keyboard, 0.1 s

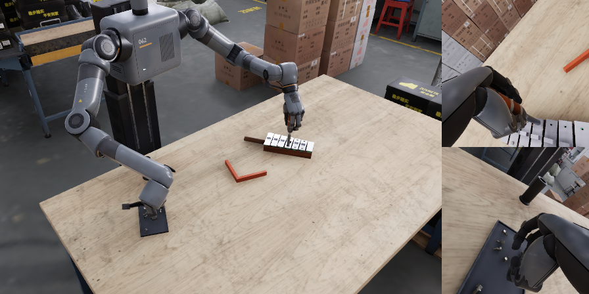R -243 970 924, -1 100 3, -15 -3 99, 3, tips 17 33 107, 25 60 109, 6 44 75, -13 40 67. L 281 842 1297, -1 100 1, -32 -1 95, 20, tips 17 -27 123, 25 -62 123, 6 -66 123, -14 -43 56. Base. Camera 991, 0 59 81, 100 1 0

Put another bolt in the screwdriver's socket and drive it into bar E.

L> r1 x15
